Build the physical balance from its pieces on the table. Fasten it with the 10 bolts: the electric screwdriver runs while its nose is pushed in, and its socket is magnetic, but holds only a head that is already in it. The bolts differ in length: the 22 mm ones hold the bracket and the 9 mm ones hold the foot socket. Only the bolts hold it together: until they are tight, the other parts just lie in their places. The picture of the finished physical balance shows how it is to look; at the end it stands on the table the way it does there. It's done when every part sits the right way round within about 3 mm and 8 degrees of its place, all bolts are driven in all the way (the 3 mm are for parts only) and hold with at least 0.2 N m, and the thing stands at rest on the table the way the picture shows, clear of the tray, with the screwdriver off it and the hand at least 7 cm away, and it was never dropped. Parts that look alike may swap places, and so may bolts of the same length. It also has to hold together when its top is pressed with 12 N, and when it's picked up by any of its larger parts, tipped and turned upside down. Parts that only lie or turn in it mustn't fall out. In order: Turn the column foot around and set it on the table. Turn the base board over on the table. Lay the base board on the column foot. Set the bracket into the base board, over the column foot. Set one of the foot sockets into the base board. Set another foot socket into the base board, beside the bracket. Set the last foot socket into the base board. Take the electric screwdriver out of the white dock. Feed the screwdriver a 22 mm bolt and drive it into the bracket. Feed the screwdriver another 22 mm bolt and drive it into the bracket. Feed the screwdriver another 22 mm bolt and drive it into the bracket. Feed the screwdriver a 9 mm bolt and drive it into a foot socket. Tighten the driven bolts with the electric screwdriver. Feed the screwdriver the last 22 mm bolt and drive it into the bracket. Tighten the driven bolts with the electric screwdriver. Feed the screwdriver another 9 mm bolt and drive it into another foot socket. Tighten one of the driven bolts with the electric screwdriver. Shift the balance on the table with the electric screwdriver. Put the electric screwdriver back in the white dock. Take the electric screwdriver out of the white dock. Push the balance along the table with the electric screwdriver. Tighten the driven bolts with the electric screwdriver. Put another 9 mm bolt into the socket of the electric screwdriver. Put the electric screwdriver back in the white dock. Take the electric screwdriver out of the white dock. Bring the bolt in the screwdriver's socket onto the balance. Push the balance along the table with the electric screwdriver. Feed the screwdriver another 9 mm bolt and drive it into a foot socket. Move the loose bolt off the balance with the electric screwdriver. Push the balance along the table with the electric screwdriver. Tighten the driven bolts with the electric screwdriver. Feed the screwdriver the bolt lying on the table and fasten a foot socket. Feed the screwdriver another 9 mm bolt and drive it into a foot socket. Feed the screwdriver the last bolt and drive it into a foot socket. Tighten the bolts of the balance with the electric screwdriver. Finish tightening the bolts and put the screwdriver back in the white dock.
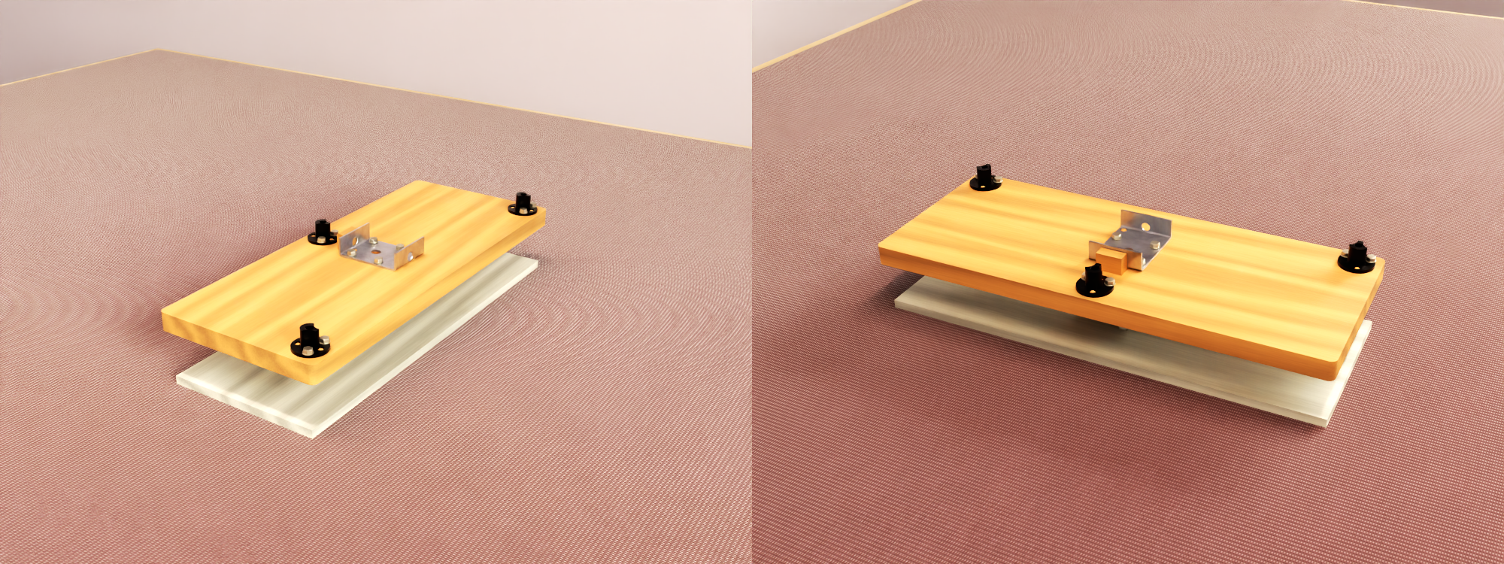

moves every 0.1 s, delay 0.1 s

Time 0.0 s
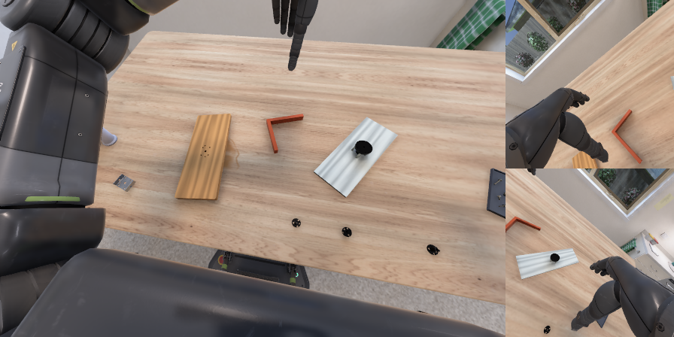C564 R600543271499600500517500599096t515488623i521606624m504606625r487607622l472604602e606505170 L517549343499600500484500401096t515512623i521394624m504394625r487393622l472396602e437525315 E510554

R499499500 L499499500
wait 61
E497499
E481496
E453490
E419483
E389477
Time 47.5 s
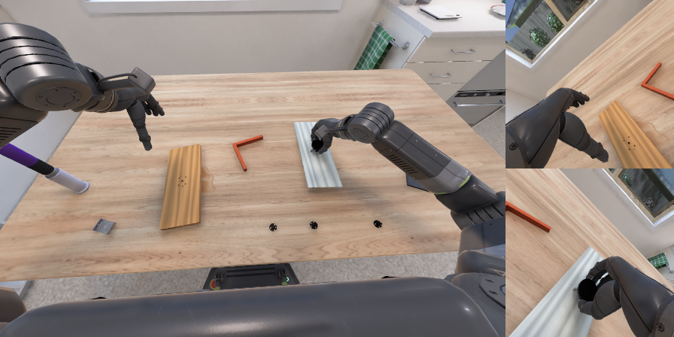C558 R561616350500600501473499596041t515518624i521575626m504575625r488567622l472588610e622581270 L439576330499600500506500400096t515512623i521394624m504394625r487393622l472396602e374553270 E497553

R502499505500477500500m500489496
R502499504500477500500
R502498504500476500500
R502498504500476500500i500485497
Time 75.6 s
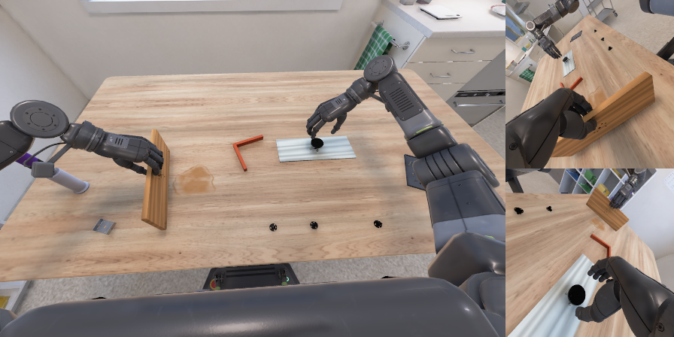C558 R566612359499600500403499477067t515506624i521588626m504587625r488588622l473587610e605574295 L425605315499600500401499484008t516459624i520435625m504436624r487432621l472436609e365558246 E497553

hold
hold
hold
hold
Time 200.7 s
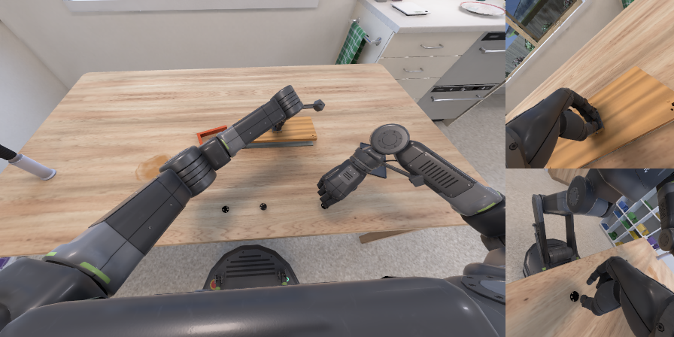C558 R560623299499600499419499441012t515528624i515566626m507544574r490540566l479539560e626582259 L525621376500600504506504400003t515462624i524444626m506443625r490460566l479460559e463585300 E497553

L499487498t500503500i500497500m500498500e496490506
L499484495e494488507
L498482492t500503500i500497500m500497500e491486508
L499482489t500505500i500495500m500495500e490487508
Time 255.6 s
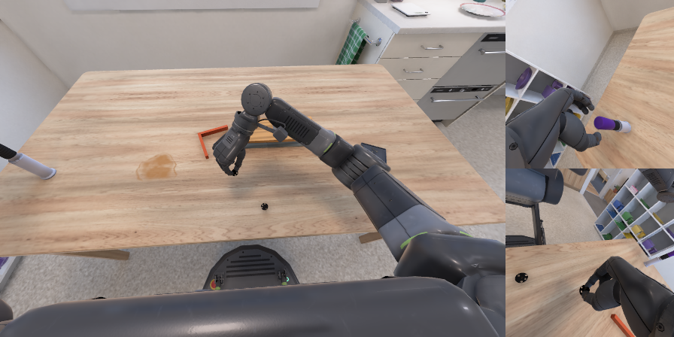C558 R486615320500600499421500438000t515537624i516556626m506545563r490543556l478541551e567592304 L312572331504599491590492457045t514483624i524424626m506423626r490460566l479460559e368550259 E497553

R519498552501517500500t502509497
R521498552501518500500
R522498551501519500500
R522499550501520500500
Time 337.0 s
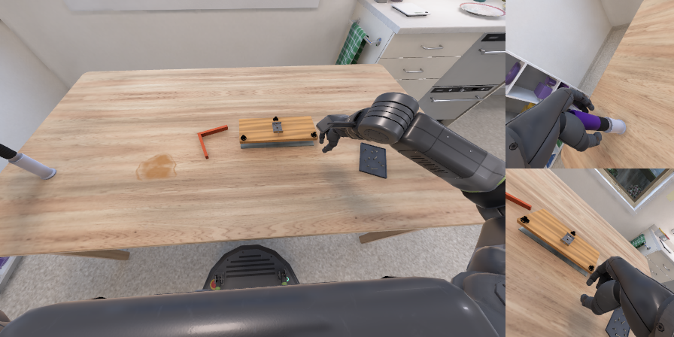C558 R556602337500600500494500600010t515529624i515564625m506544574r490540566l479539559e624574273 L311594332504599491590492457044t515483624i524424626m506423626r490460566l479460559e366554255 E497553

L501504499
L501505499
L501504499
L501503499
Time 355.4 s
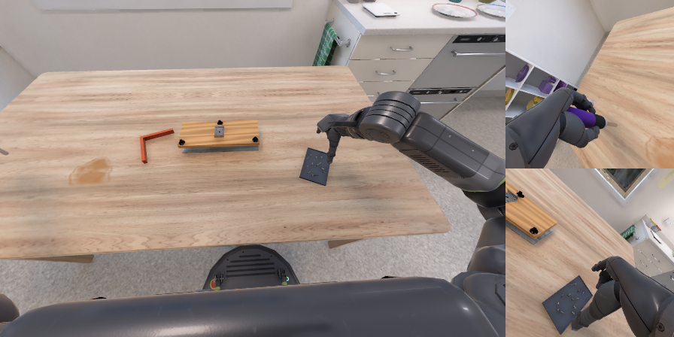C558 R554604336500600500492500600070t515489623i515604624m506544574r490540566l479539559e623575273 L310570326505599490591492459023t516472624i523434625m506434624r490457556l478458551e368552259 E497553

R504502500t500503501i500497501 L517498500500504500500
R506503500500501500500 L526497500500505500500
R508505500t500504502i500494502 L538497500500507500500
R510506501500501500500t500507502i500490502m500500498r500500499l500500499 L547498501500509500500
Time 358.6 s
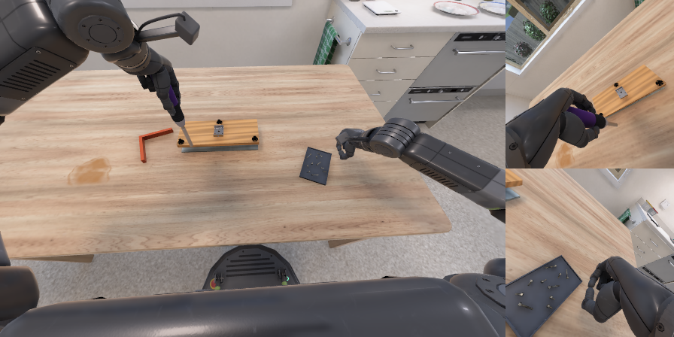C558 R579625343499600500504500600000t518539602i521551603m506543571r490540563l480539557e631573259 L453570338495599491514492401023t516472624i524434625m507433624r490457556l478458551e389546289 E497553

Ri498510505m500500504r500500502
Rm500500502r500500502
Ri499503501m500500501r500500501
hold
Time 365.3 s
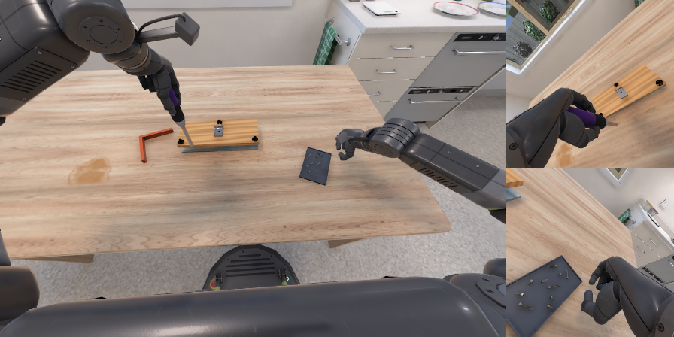C558 R579625343499600499503501600004t518533607i518560608m507543574r490540566l479539559e631573260 L452570338495599491514492401023t517472624i524434625m507434624r490457556l478458551e389546289 E497553

R493502500498484503500
R491504501497478503500t500501500
R489505501497474504500
R486505501497472505500t500503499i500498499m500500499r500500499l500500499
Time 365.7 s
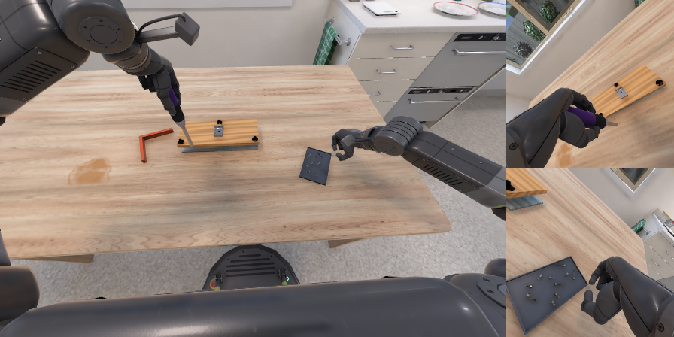C558 R577627343496600496482503598003t518533607i518560608m507543574r490540566l479539559e632573260 L452570338495599491514492401023t517472624i524434625m507434624r490457556l478458551e389546289 E497553

R485505500497471505500t500503498i501496499m500500497r500500497l500500497
R486505500497471505500t500504498i501496498l501500497
R487504501497472504500m500500497r500500497
R489503501498475504500t500498501i499502501m500500502r500500502l500500502
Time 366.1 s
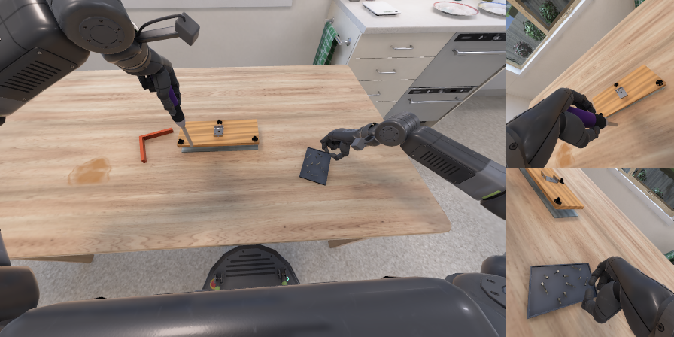C558 R571629344492599489446505584000t518537605i519557606m507543571r490540563l479539557e630575263 L452570338495599491514492401023t517472624i524434625m507434624r490457556l478458551e389546289 E497553

R490502501498480504500t500497502i499503502r500501503
R493501500499486502500l500500503
R495500499499491501500m500500502r500500502e494501508 Lm499509497
R498499499
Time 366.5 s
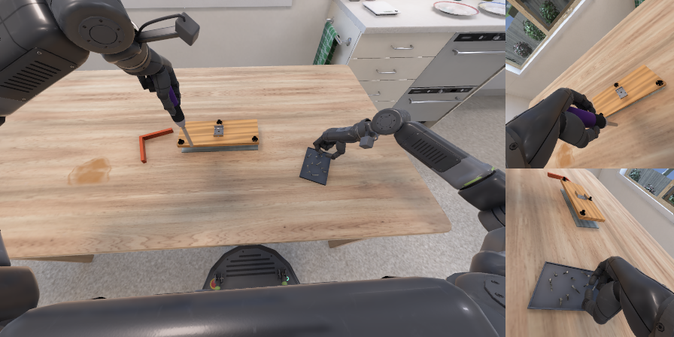C558 R567631344491598484424504565001t518535606i518559608m507543573r490541565l479539559e626579269 L452570338495599491514492401023t517472624i524434625m507434624r490457556l478458551e389546289 E497553

hold
R499500499500500500500 Lm500510496
hold
hold
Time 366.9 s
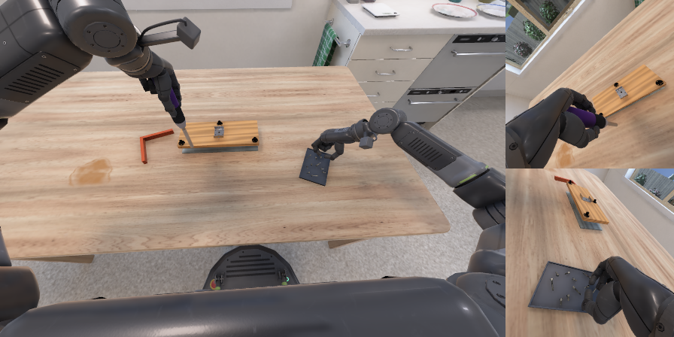C557 R566632345492598483421504562002t518535607i518559608m507543574r490540566l479539560e625580270 L452571338495599491514492401023t517472624i524434625m506434624r490457556l478458551e388547289 E497553

hold
hold
hold
Lt501479493
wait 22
Li498511497
hold
Lt500479493
hold
hold
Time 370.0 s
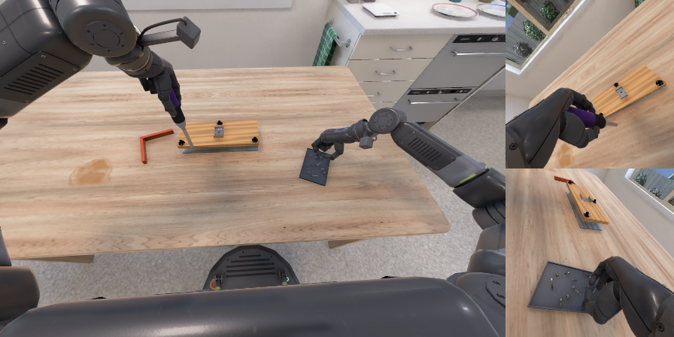C557 R566632345491598483421504562002t518535607i518559608m507543574r490540566l479539560e625580270 L452571338495599491514492401023t516472624i523434625m506434624r490457556l478458551e388547289 E497553

Lt501479493
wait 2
R500499498
R499501497501499501500
R498504495502498502500
R496508492503497504500
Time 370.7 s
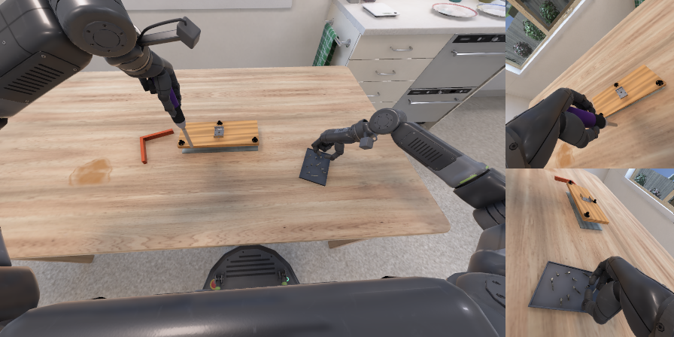C557 R566632344491598484421503562002t518535607i518559608m507543574r490540566l479539560e625580270 L452571338495599491514492401023t516472624i523434625m506434624r490457556l478458551e389547289 E497553

R495511490504496505500
R495513490504495505500
R496513492503496504500
R498511495
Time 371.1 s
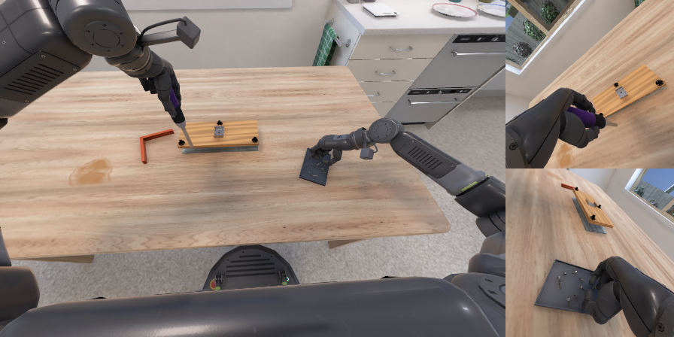C557 R565637341486598488418495557002t518535607i518560608m507543574r490540566l479539560e626582267 L452571338496599491514492401023t516472624i523434625m506434624r490457556l478458551e388547289 E497553

R499507498
hold
hold
R499499499
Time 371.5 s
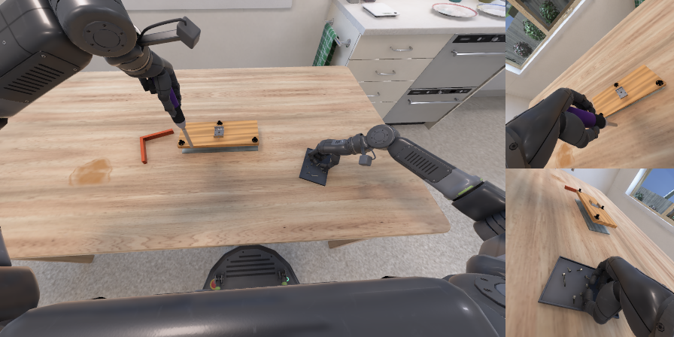C557 R564640340484598489417493556002t518535607i518560608m507543574r490540566l479539560e626583266 L452571338495599491514492401023t516472624i523434625m506434624r490457556l478458551e388547289 E497553

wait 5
R500500499
R500501500
R499502500
R500499499
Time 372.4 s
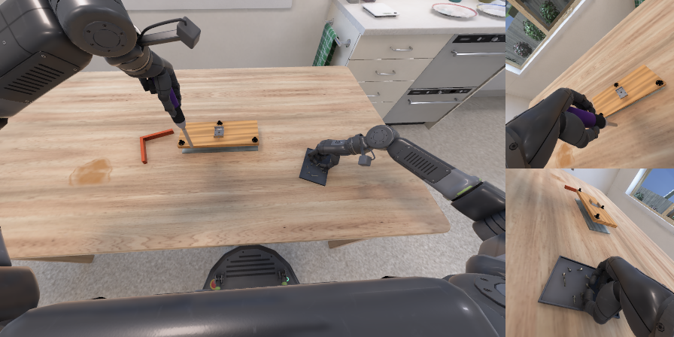C557 R564641341484598489417493556001t518535606i518560608m507543574r490540566l479539560e626583266 L452571338495599491514492401023t516472624i523434625m506434624r490457556l478458551e388547289 E497553

hold
hold
R499499499t499500500
hold
Rt499499500
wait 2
R500501500t500500501i500499500
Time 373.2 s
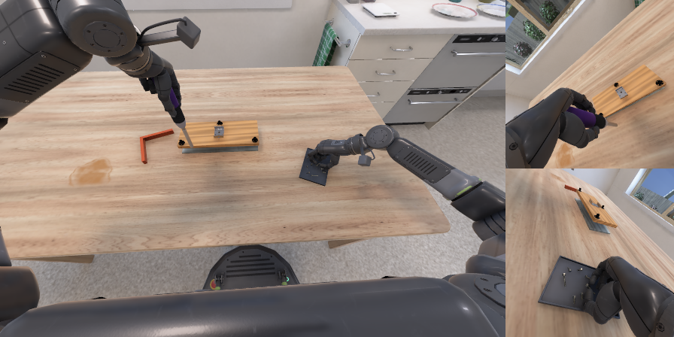C557 R564641341484598489417493556001t517535606i518560608m507543574r490540566l479539560e626583266 L452571338496599491514492401023t516472624i523434625m506434624r490457556l478458551e389547289 E497553

Rt500504500i500495500
R500501499i501495500
Ri501495500
Ri501495500
Rt500501501
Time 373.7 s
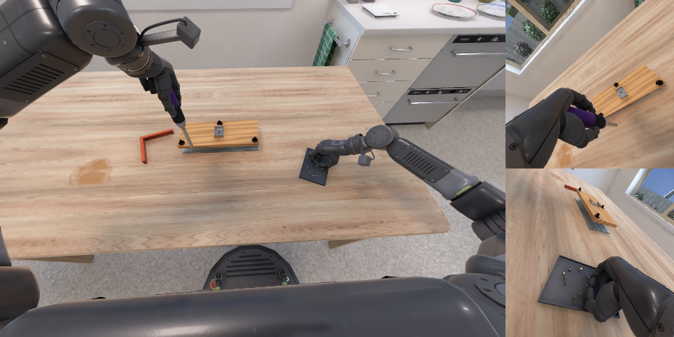C557 R564641341485598489417493556000t518539605i519555608m507543574r490540566l479539560e626583266 L452571338495599491514492401023t516472624i523434625m506434624r490457556l478458551e389547289 E497553

Rt500497501i500499500
Rt500500499i500498498m500500499r500500499l500500499
Rt500501499m500500497r500500497l500500497
Rt500503499i500497498
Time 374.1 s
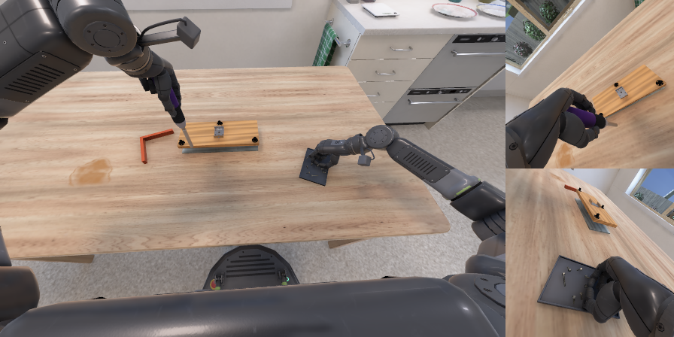C557 R564641341484598489417493556000t518538605i519552607m507543574r490540566l479539559e626584266 L452571338496599491514492401023t516472624i523434625m506434624r490457556l478458551e389547289 E497553

Ri500498500m500500497r500500497l500500497
R499498499t500502500m500500497r500500497l500500498
R499495499m500500497r500500497l500501498
R500492499t500503499m500500497r500501498
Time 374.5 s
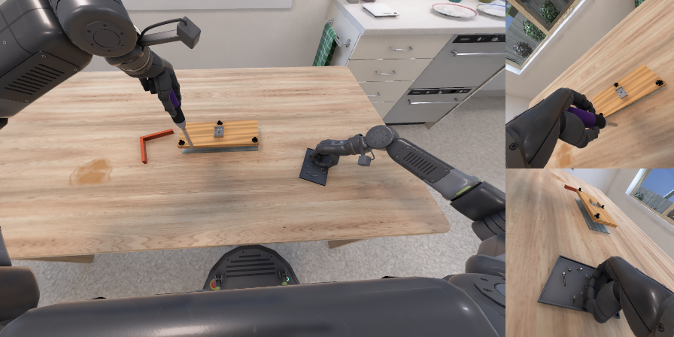C557 R564641341484598489417493556000t517539606i519551608m507543570r490540562l479539556e626583266 L452571338495599491514492401023t516472624i523434625m506434624r490457556l478458551e389547289 E497553

R500490499i501497499r500501498l500501499
R500491499t501503499m500501498l500501499
R500493499r499501499
hold
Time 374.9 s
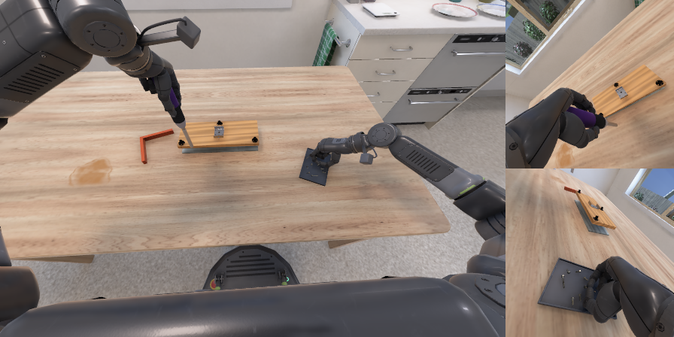C557 R564638341484598489417493556000t517539606i520551608m507544567r490541560l479540554e626582266 L452571338495599491514492401023t516472624i523434625m506434624r490457556l478458551e388547289 E497553

hold
hold
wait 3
Ri500498498
Rt501504498
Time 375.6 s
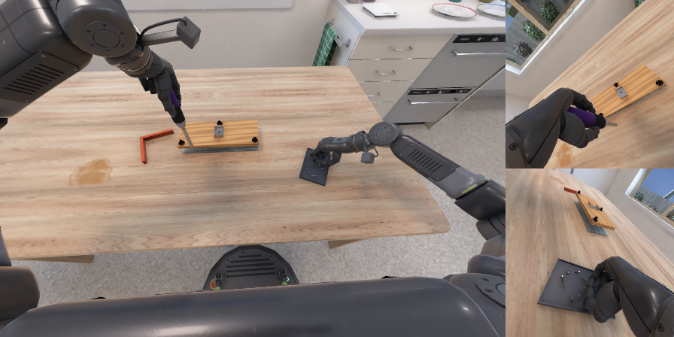C557 R564638341484598489417493556000t518539606i520551608m507544566r490542559l479541554e626582266 L452571338495599491514492401023t516472624i523434625m506434624r490457556l478458551e388547289 E497553

hold
hold
Rt500503498
hold
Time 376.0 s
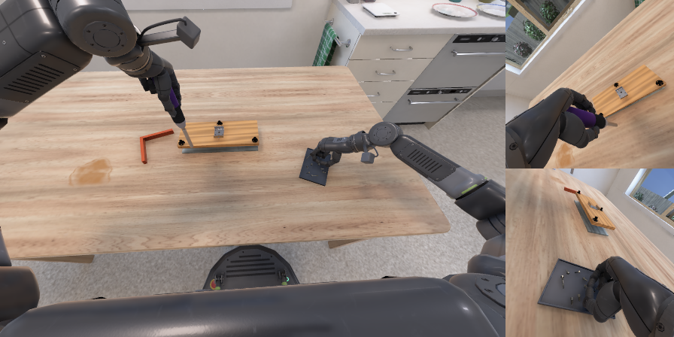C557 R564638341484598489417493556000t518539606i519552608m507544566r490542559l479541554e626582266 L452571338495599491514492401023t516472624i523434625m506434624r490457556l478458551e388547289 E497553

hold
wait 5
R498498499500501501500 L501498499500500499500
R495498499500502501500 L502499499500499496500t502479493
R489499498500506501500 L506500499499499492500i498511497
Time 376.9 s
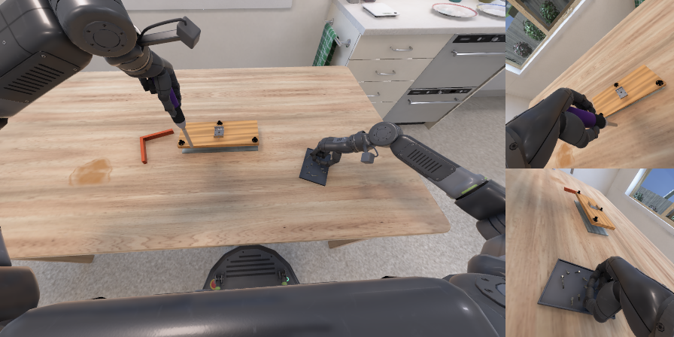C557 R564637341484598489418493556000t518539606i519552608m507544566r490542559l479541554e626582266 L453571338496600491514492401023t516472624i523434625m506434624r490457556l478458551e389547289 E497553

R483500497499509501500 L510501499499498488500
R477500496498513502500 L514503499498497483500
R470499496498517503500 L516506499497497478500t501479493
R466499495498519503500 L515514499497497474500
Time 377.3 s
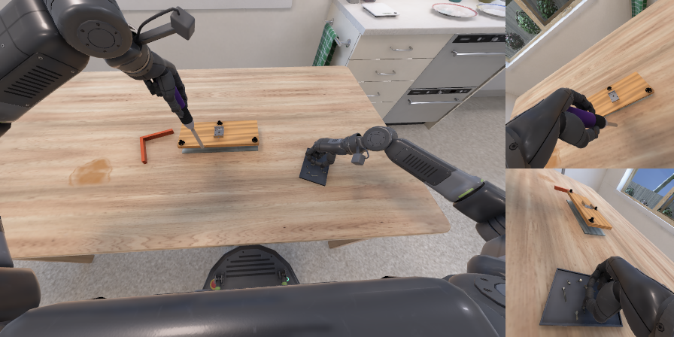C557 R557638340480597489427493568000t518539606i519552608m507544566r490542559l479541554e626583265 L458573338516598489515486402023t516472624i523434625m506434624r490457556l478458551e387552288 E497553

R464499495498520503500 L511521499497496473500
R463500495497520504500 L506531499497496472500
R463499496497520504500t501503498i500498499 L501539499497496471500
R464499496497520504500 L499546498497496471500e478533459
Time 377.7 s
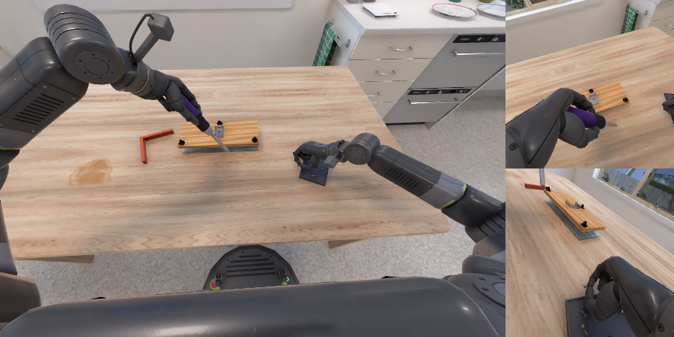C557 R544638339474596492445492583000t518539606i519552608m507544566r490542559l479541554e624587266 L464581338547587486513478403023t516472624i523434625m506434624r490457556l478458551e382562281 E497553

R464498496497521504500 L499549496497495472500
R465498495497521504500 L500549495497496475500
R465498496498521503500 L501547496498497477500
R467500495498520503500 L502544497500498480500
